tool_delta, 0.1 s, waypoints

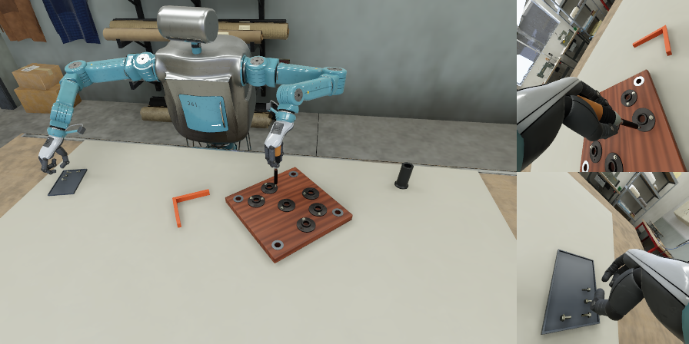R -797 745 957, -2 100 -5, -47 -5 -88, 9, tips 18 30 106, 18 64 108, 7 44 74. L 39 641 841, 9 99 -8, 50 2 86, 20, tips 15 -21 125, 24 -59 126, 6 -55 126. Base. Camera 1550, -2 63 78, 100 3 0

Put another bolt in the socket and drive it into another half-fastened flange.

R500500500500500500501t500500500i500499500m500500500 L500500499500500500484t502486497i498512496m500502499 B500500500
